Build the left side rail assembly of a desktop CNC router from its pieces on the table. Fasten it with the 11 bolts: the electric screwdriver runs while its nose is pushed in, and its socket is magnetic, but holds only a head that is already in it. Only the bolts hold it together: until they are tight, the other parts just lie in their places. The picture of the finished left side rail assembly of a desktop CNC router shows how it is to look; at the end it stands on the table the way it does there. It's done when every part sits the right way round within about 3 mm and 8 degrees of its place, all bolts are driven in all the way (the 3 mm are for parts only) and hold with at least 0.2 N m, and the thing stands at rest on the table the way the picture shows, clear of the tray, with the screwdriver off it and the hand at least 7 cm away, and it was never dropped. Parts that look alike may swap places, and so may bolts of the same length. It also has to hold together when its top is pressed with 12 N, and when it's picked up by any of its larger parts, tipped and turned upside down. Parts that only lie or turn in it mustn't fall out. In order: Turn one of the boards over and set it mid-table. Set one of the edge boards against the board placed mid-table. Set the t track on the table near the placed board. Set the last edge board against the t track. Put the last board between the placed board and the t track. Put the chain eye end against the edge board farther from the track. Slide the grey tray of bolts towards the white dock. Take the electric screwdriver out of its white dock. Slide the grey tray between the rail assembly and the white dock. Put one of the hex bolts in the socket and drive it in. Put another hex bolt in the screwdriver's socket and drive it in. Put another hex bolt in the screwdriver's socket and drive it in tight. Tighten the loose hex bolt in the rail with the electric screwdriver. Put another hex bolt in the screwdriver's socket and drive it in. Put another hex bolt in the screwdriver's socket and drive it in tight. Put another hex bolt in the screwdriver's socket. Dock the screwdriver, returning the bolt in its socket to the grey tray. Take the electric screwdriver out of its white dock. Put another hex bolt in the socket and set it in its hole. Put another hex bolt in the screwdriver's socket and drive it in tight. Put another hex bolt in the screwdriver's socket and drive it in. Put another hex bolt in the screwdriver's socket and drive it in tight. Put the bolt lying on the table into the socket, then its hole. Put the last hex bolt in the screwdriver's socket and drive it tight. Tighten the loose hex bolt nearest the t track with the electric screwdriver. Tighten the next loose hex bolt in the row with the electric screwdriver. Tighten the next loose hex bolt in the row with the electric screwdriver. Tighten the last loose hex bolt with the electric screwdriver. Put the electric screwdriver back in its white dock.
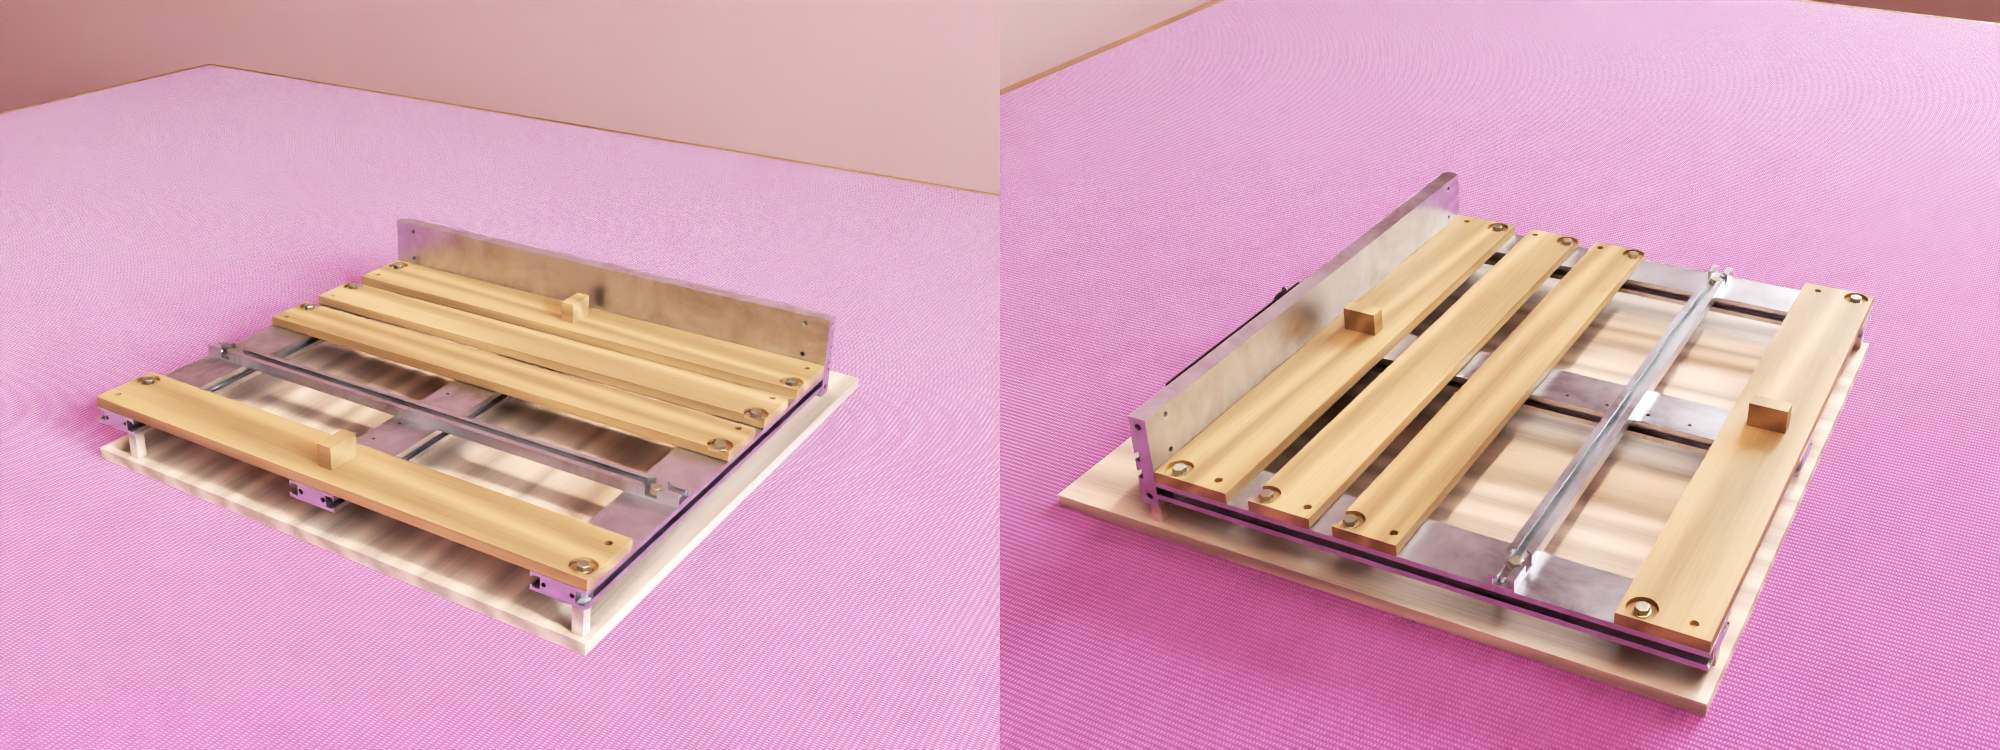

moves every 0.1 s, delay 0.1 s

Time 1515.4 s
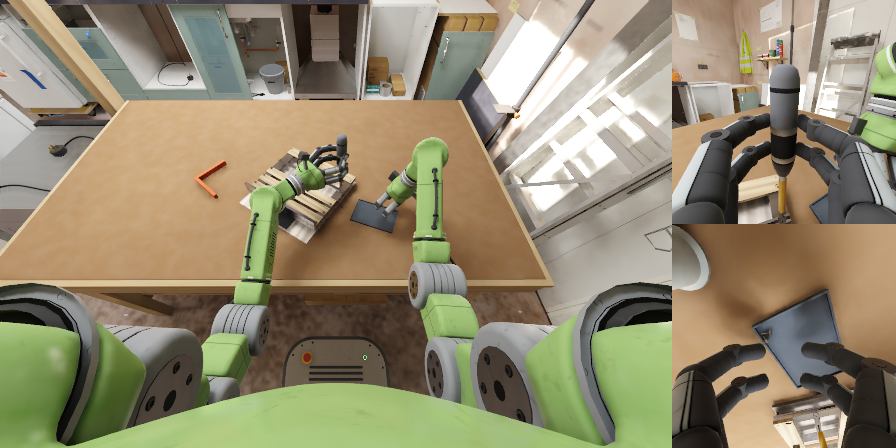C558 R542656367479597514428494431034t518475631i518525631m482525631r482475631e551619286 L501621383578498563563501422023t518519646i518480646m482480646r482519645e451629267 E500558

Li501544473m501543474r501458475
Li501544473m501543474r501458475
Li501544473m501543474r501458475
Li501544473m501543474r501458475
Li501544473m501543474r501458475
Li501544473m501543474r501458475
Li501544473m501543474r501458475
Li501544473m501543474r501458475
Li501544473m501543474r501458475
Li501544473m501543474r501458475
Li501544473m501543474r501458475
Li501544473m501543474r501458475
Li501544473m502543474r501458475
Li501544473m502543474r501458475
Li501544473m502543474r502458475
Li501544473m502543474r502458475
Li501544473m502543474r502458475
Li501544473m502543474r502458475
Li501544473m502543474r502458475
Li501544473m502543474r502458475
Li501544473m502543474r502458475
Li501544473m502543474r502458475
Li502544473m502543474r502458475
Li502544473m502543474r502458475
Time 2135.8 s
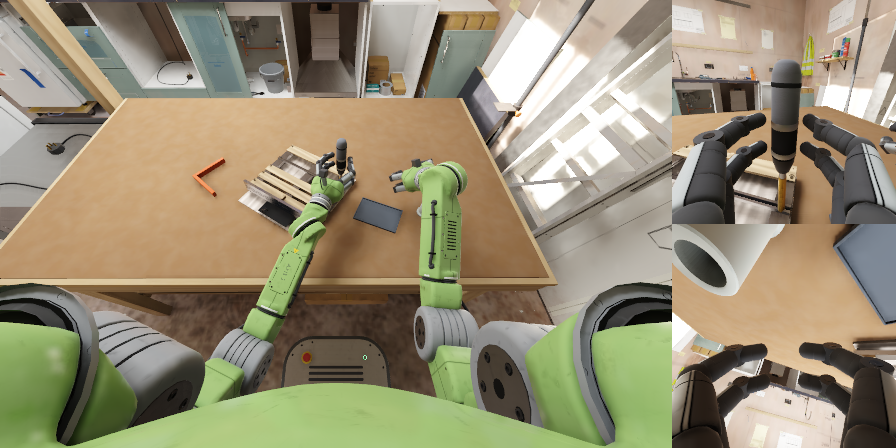C558 R558635383502565576408530476030t518477631i518523631m482523631r482477631e550618263 L502625382536496593593500464040t519528647i518472647m482472647r482528647e453631253 E500558

hold
hold
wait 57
Lt500499500i500501500m500501500r500499500
L500499499499500501500
L500498499
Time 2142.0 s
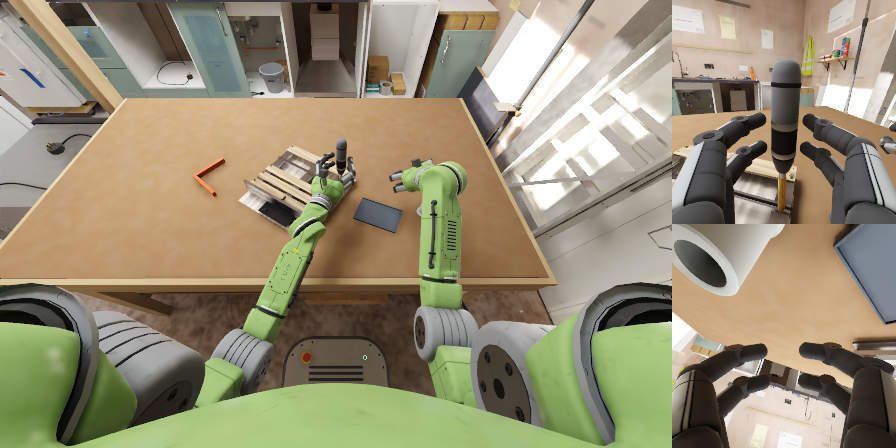C558 R558635383502565576408531476030t518477631i518523631m482523631r482477631e550618263 L502625382536496593593500464040t519528647i518472647m482472647r482528647e453631253 E500558

L500497499498500501500
hold
L499498499
hold
hold
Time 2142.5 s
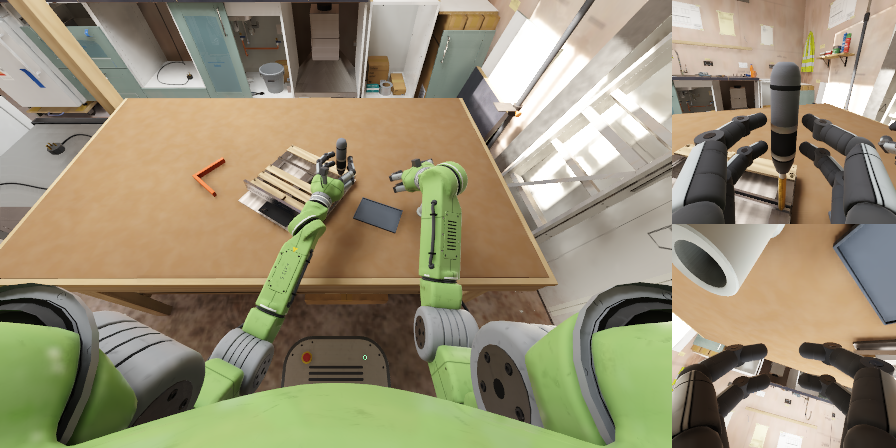C558 R558635383502565576408530476030t518477631i518523631m482523631r482477631e550618263 L501625382536499593593501464038t519527647i518473647m482473647r482527647e453630253 E500558

hold
Lt500494500i500506500m500506500r500494500
hold
Lt500494500i500506500m500506500r500494500
Lt500494500i500506500m500506500r500494500
Lt500497499i500504499m500504499r500496499
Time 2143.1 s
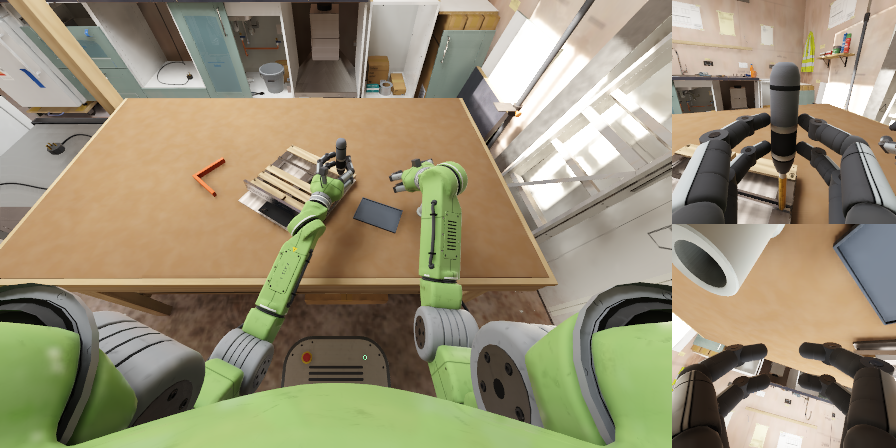C558 R558635383502565576408530476030t518477631i518523631m482523631r482477631e550618263 L501625382536499593593501464029t519522647i518477647m482478647r482522647e453630253 E500558

Lt500495498i500508497m500509497r500492497
hold
Lm500508497
hold
hold
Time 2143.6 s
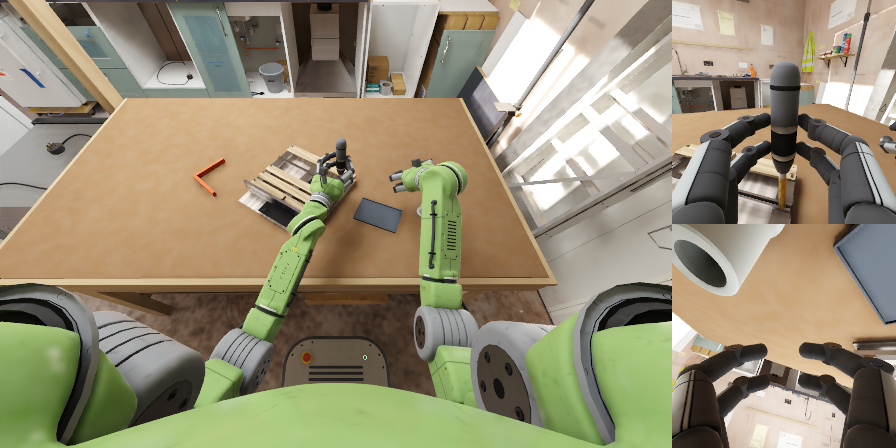C558 R558635383502565576408531476030t518477631i518523631m482523631r482477631e550618263 L501625382536499593593501464027t519521647i518479647m482479647r482521647e453630253 E500558

Lm500507498
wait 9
Li500506498
hold
hold
Li500507498
hold
hold
hold
hold
Lt500493498i500509498m500509497r500491497
Lt500484494i500522492m500523491r500477491
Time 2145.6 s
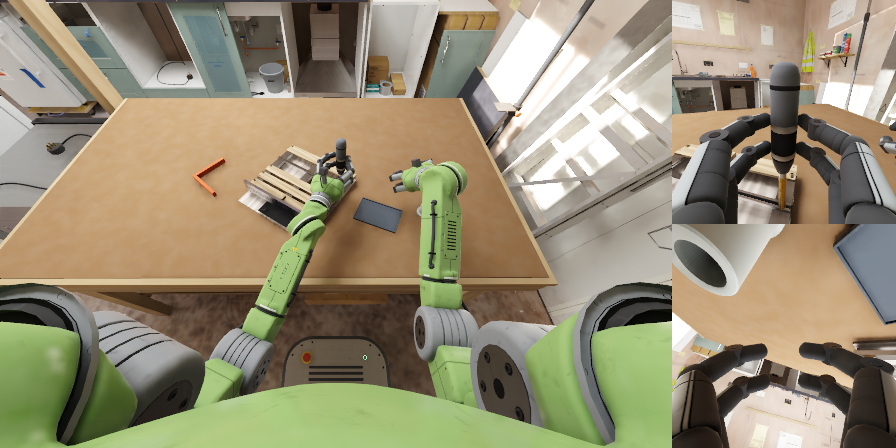C558 R558635383502565576408531476030t518477631i518523631m482523631r482477631e550618263 L501625382536499593593501464027t519521647i518478646m482479647r482521647e453630253 E500558

Lt500473487i500537481m500537480r500463480
Lt500467482i500545472m500545472r500455472
Lr500456473
Lt500469483m500545472
Lr500458474
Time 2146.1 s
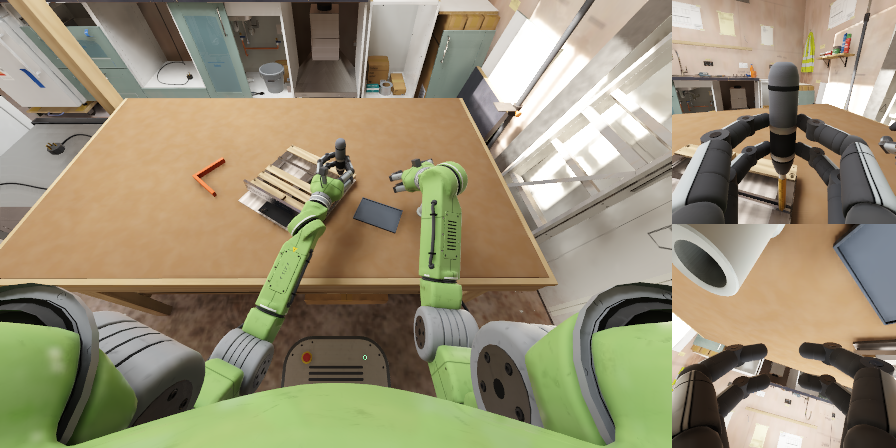C558 R558635383502565576408530476030t518477631i518523631m482523631r482477631e550618263 L501625382536499593593500464024t519518645i518479646m482479646r482519646e453630253 E500558

hold
hold
hold
Lt500470484
hold
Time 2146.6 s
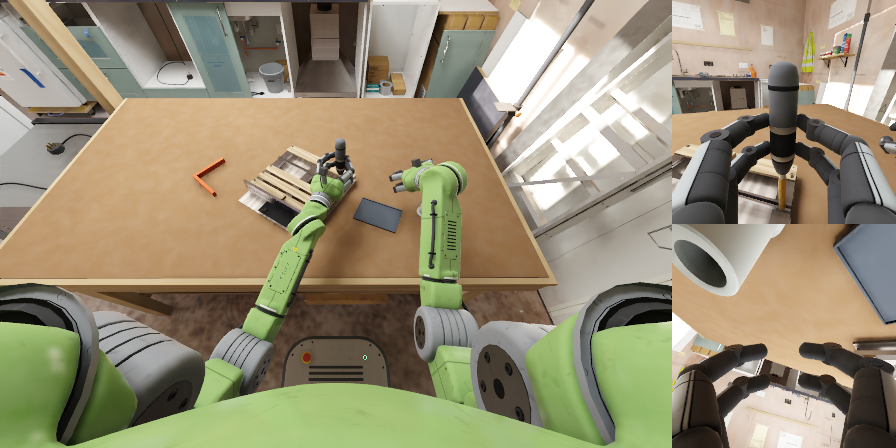C558 R558635383502565576408530476030t518477631i518523631m482523631r482477631e550618263 L501625382536499593593500464024t519518645i518479646m482479646r482519645e453630253 E500558

hold
hold
hold
hold
Lm500545471
hold
hold
hold
hold
hold
Li500545471
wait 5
Lr500458475
Lt499471485
hold
hold
hold
hold
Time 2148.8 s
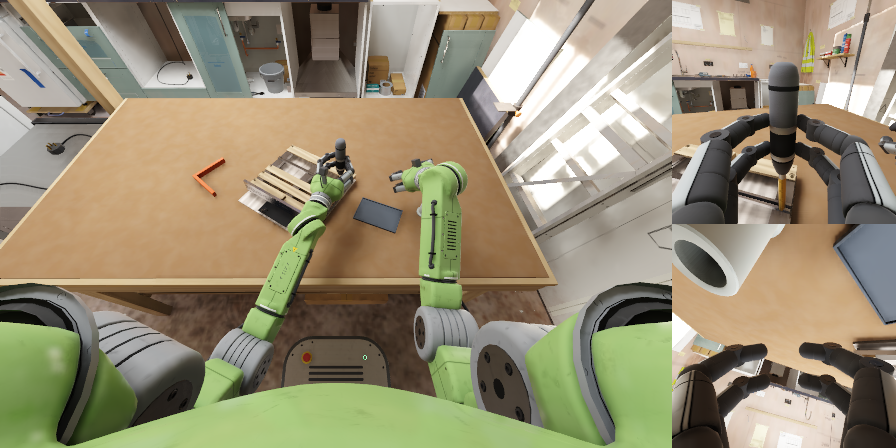C558 R558635383502565576408530476030t518477631i518523631m482523631r482477631e550618263 L501625382536499593593500464024t518519645i518479646m482479646r482519646e453630253 E500558

hold
hold
hold
hold
hold
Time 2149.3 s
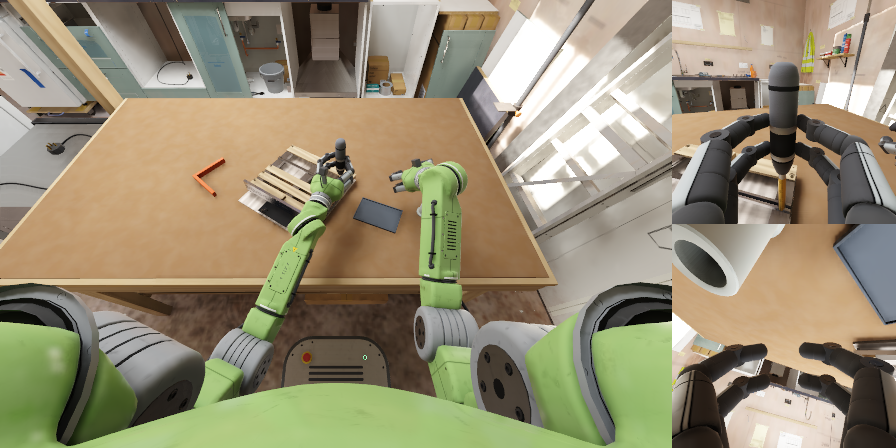C558 R558635383502565576408530476030t518477631i518523631m482523631r482477631e550618263 L501625382536499593593500464024t518519645i518479646m482479646r482519646e453630253 E500558

hold
hold
hold
Lm500546471
hold
hold
hold
hold
Lt500471485
hold
hold
hold
hold
hold
hold
Li500546471
Lm500546470
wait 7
L500497499
L500494499
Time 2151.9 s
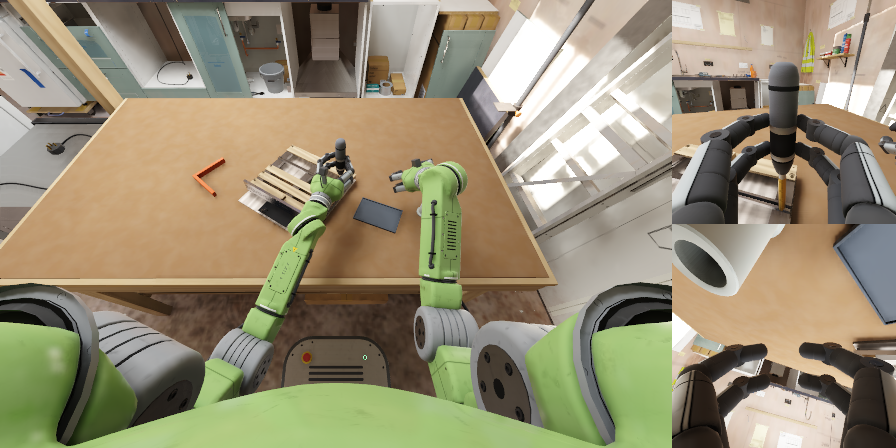C558 R558635383502565576408530476030t518477631i518523631m482523631r482477631e550618263 L501625382536499593593500464024t518519645i518479646m482479646r482519646e453630253 E500558

L500487499
L499480499
L493482501500502501500r500459476
L485485504500505501500i500546470
L476490508500507500500
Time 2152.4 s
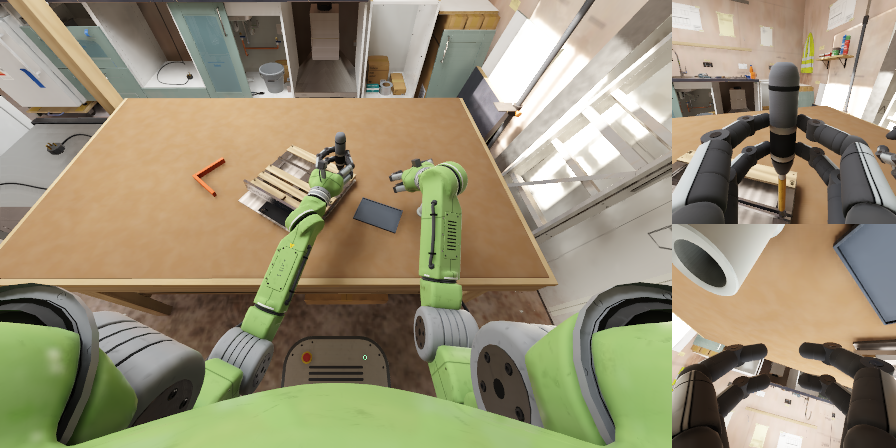C558 R558635383502565576408530476030t518477631i518523631m482523631r482477631e550618263 L500619382537499593593501463024t518519645i518479646m482479646r482519646e453629254 E500558

L471494511500509500500e497516514
Re500500501 L468496512500511500500
L464496510500513500500
L460494507501515500500
L466498495501516500500
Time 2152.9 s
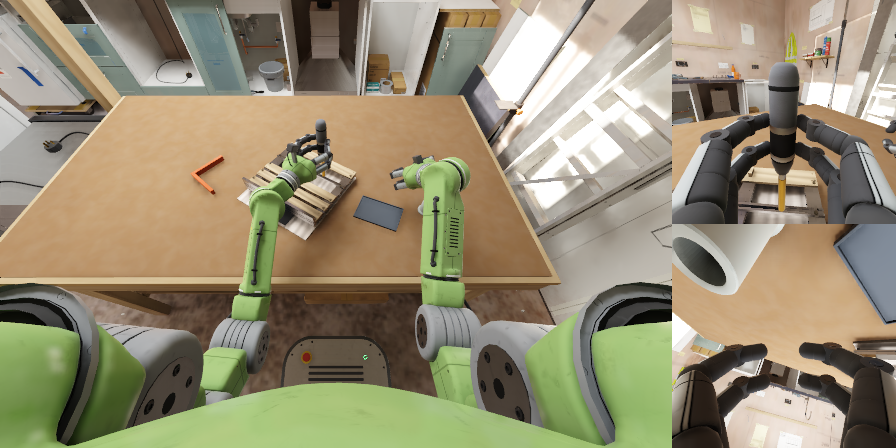C558 R558632383502565576408530476030t518477631i518523631m482523631r482477631e550616263 L485613388554500584584502446024t518519645i518479646m482479646r482519646e450631261 E500558

L478498482500516499500
L498499471500517499500
L517499466500517500500
L531499466500516500500
L538500469500516500500t500471486
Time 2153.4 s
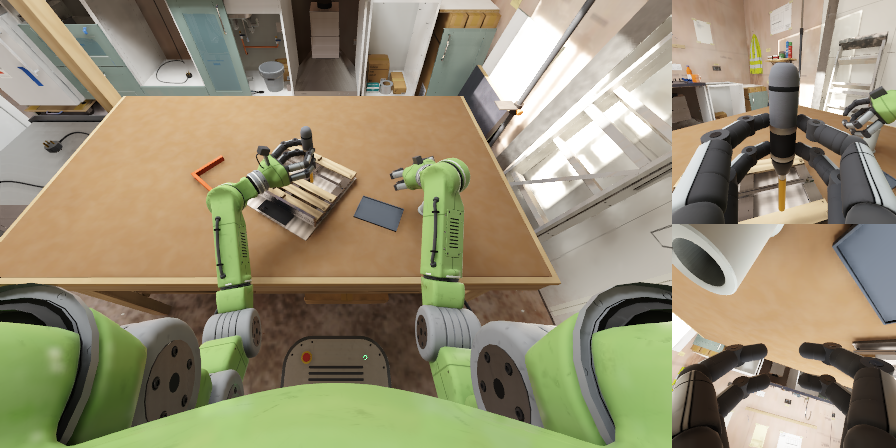C558 R558632383502565576408531476030t518477631i518523631m482523631r482477631e550616263 L479613378576499564564503424023t518519645i518479646m482479646r482519646e446631264 E500558

L533504476499513500500
L523508483499509500500
L512509490500506500500
L504507496
L501504499
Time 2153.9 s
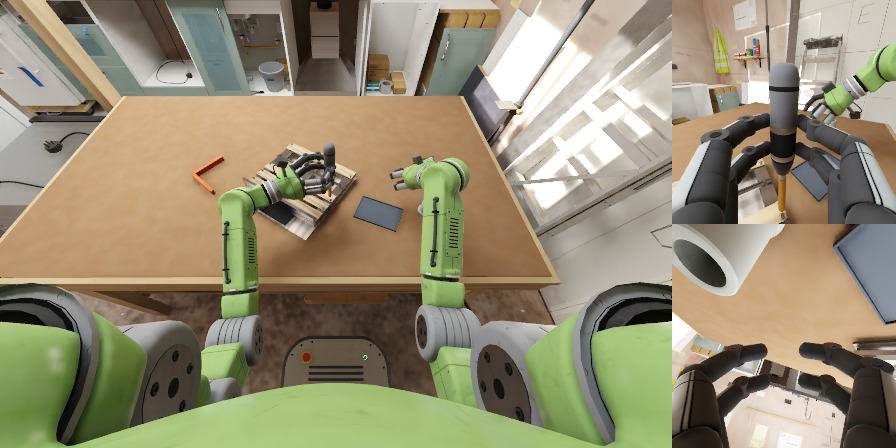C558 R558632383502565576408531476030t518477631i518523631m482523631r482477631e550616263 L492615367588499548548503413023t518519646i518479646m482480646r482519646e447632262 E500558

hold
hold
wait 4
Li499545470m499545470r499459476
Li499545470m499545470r499459476
Lr499459476
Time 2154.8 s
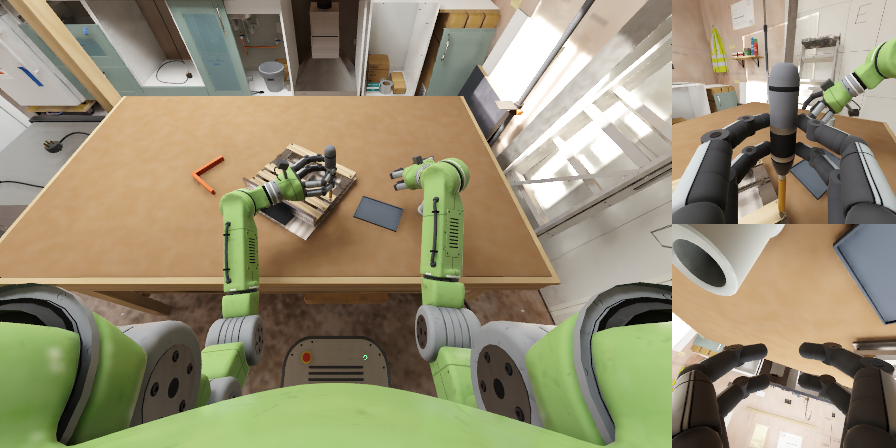C558 R558632383502565576408531476030t518477631i518523631m482523631r482477631e550616263 L492617367588499548548503412023t518519646i518480646m482480646r482519646e448632262 E500558

Li499545471m499545471r499458476
Li499545471m499545471r499458476
Li499545471m499545471r499458476
Li499545471m499545471r499458476
Li499545471m499545471r499458476
Li499545471m499545471r499458476
Li499545471m499545471r499458476
Li499545471m499545471r499458476
Li499545471m499545471r499458476
Li499545471m499545471r499458476
Li499545471m499545471r499458476
Li499545471m499545471r499458476
Li499545471m499545471r499458476
Li499545471m499545471r499458476
Li499545471m499545471r499458476
Lt501470485i499545471m499545471r499458476
Li499545471m499545471r499458476
Li499545471m499545471r499458476
Li499545471m499545471r499458476
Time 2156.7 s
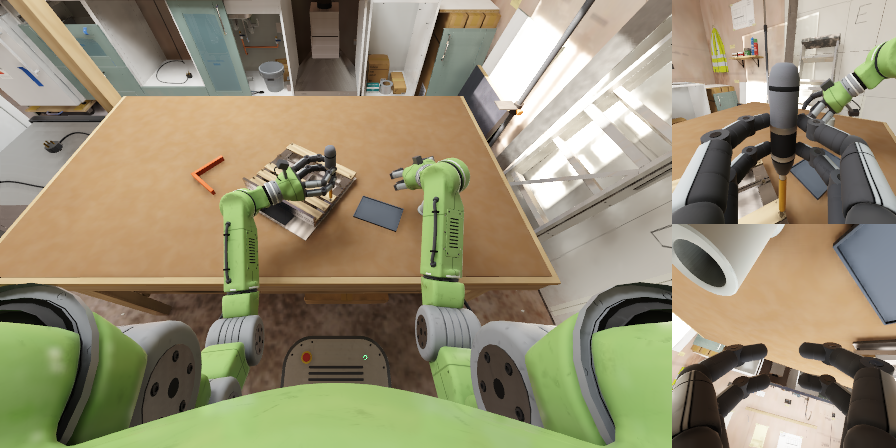C558 R558632383502565576408531476030t518477631i518523631m482523631r482477631e550616263 L492617367588499548548503412023t519519646i518480646m482480646r482519646e448632262 E500558

Li499545471m499545471r499458476
Li499545471m499545471r499458476
Li499545471m499545471r499458476
Li499545471m499545471r499458476
Li499545471m499545471r499458476
Li499545471m499545471r499458476
Li499545471m499545471r499458476
Li499545471m499545471r499458476
Li499545471m499545471r499458476
Li499545471m499545471r499458476
Li499545471m499545471r499458476
L500500498i499545471m499545471r499458476
L500502498i499545471m499545471r499458476
L500503499i499545471m499545471r499458476
L500503500i499545471m499545471r499458476
L500503499i499545471m499545471r499458476
L500502499i499545471m499545471r499458476
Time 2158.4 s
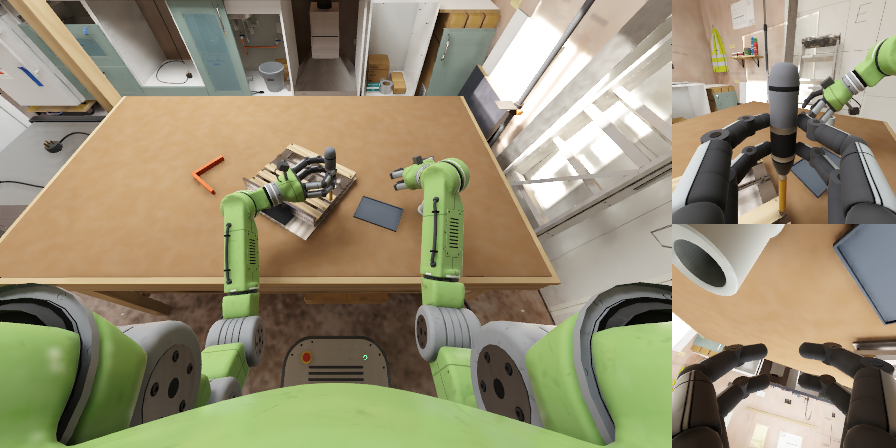C558 R558632383502565576408531476030t518477631i518523631m482523631r482477631e550616263 L492618367588499548548503412023t519519646i518480646m482480646r482519646e448633262 E500558

Lm499545471r499458476
L500499499r499458476
Lr499458476
hold
Lt499471485
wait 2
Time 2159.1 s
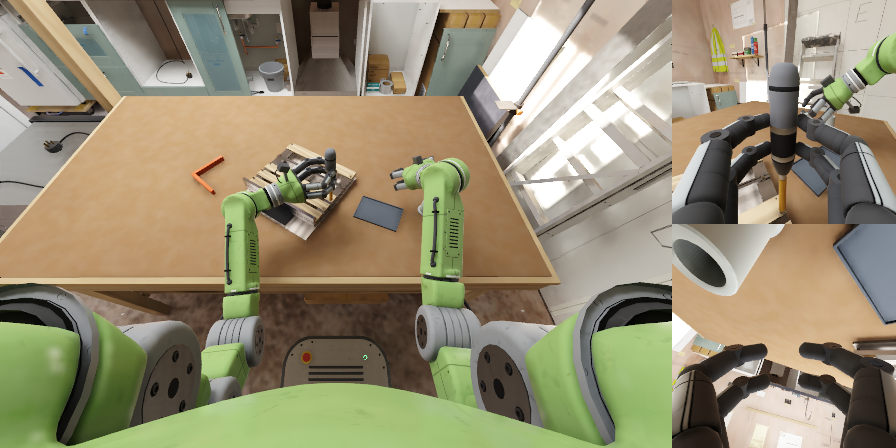C558 R558632383502565576408531476030t518477631i518523631m482523631r482477631e550616263 L492619367588499548548503412023t518519646i518480646m482480646r482519646e448633261 E500558

hold
hold
Lt501470485
Lr499458476
Lr499458476
Lr499458476
Lr499458476
Lr499458476
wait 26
L500501499
L500503499t499470485
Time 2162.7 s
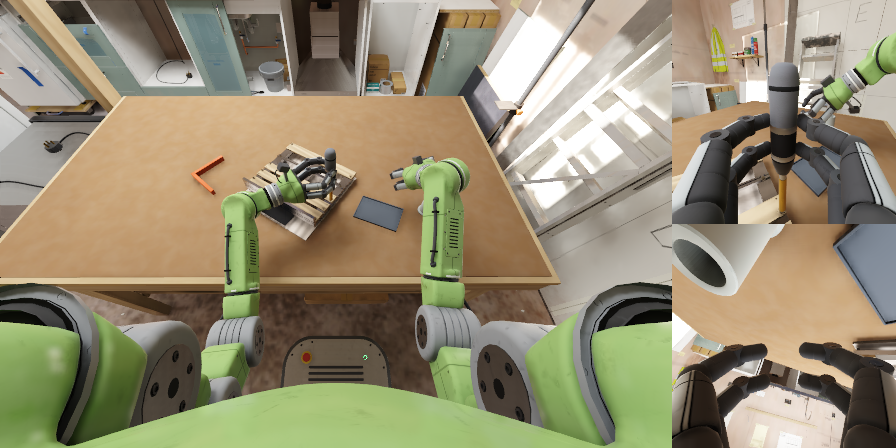C558 R558632383502565576408531476030t518477631i518523631m482523631r482477631e550616263 L492619367588499548548503412023t519519646i518480646m482480646r482519646e448633261 E500558

L500504499
L500505499
L500506499
L499505500499500500500t500470485
hold
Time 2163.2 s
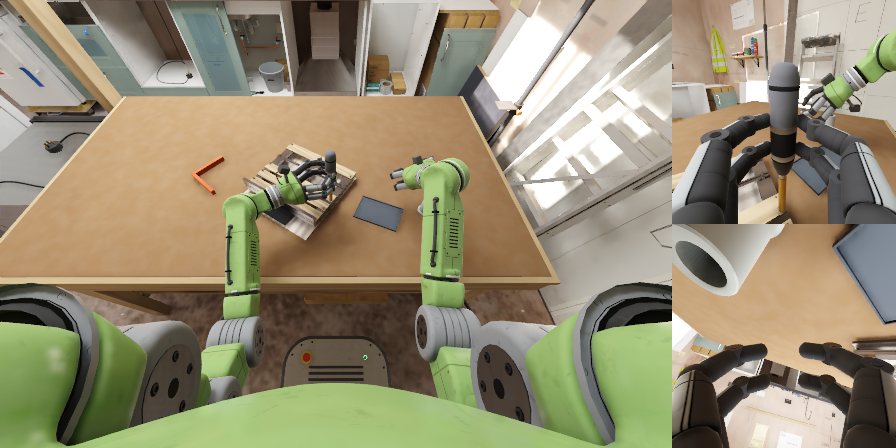C557 R558632383502565576408531476030t518477631i518523631m482523631r482477631e550616263 L493621367588498548548504412023t518519646i518480646m482480646r482519646e448633262 E500558

hold
hold
hold
hold
L500504498
hold
